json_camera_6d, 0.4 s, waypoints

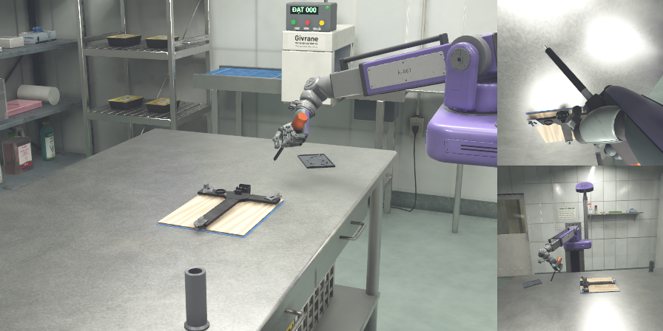R 78 -75 2073, -84 28 -47, 34 94 -5, 0, tips 36 65 102, 19 31 73, 6 29 74, -9 25 70, -21 27 69. Base. Camera 652, -1 -96 -28
{"arm": {"position": [0.078, -0.075, 2.073], "rotation": [-0.429, 0.203, 0.880, 0.339, 0.940, -0.052], "gripper": 0.000, "thumb": [0.036, 0.065, 0.102], "index": [0.019, 0.031, 0.073], "middle": [0.006, 0.029, 0.074], "ring": [-0.009, 0.025, 0.070], "little": [-0.021, 0.027, 0.069]}, "base": [0.000, 0.000, 0.000]}

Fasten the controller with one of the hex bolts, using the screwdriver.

{"arm": {"position": [-0.027, -0.066, 1.953], "rotation": [-0.252, 0.466, 0.848, 0.519, 0.805, -0.288], "gripper": 0.000, "thumb": [0.034, 0.067, 0.101], "index": [0.020, 0.031, 0.071], "middle": [0.005, 0.030, 0.073], "ring": [-0.009, 0.028, 0.054], "little": [-0.018, 0.029, 0.047]}, "base": [0.000, 0.000, 0.000]}
